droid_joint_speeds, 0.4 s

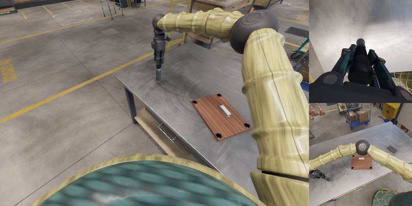R joints 108 1 60 58 121 76 -72, 910 134 181, 0 0 -100, -87 -50 -1, 34. Torso joints 579. Camera 127 14 663, 63 12 -77, 19 -98 0

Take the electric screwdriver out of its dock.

[0.16, -0.01, 0.06, -0.07, 0.10, 0.19, -0.05, 0.78, -0.003]
